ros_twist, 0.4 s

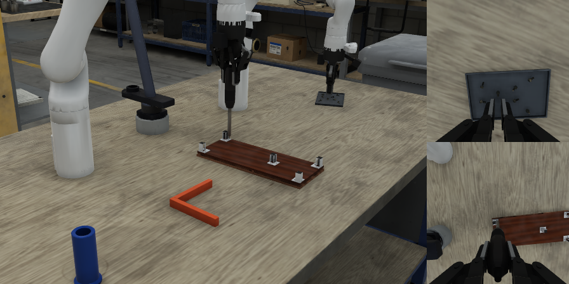R 253 53 205, 0 1 -100, 100 -7 0, 28. L 260 637 41, -2 -1 -100, 36 -93 0, 10. Camera 1074 -1027 571, -58 72 -38, 77 63 1

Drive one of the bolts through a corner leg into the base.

right_twist: {linear: {x: -0.002, y: 0.000, z: -0.002}, angular: {x: 0.00, y: 0.00, z: 0.00}}
right_gripper: {position: 0.000}
left_twist: {linear: {x: 0.000, y: 0.000, z: -0.004}, angular: {x: -0.01, y: 0.00, z: 0.01}}
left_gripper: {position: 0.010}
